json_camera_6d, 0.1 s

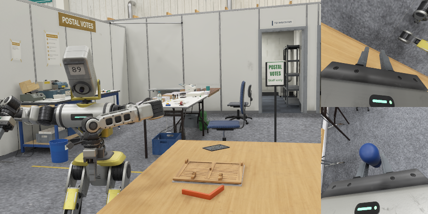R -732 148 1457, -18 78 -60, -96 0 28, 33. L -266 276 1339, 3 99 12, 1 -12 99, 32. Base. Camera 529, -4 -99 -12
{"right": {"position": [-0.732, 0.148, 1.457], "rotation": [-0.219, -0.625, -0.749, -0.960, -0.001, 0.281], "gripper": 0.033}, "left": {"position": [-0.266, 0.276, 1.339], "rotation": [-1.000, 0.029, 0.010, 0.006, -0.116, 0.993], "gripper": 0.032}, "base": [0.000, 0.000, 0.000]}

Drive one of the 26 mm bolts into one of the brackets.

{"right": {"position": [-0.722, 0.148, 1.447], "rotation": [-0.201, -0.625, -0.755, -0.967, 0.003, 0.256], "gripper": 0.024}, "left": {"position": [-0.253, 0.275, 1.342], "rotation": [-0.999, 0.033, -0.018, -0.022, -0.115, 0.993], "gripper": 0.032}, "base": [-0.011, 0.000, -0.059]}
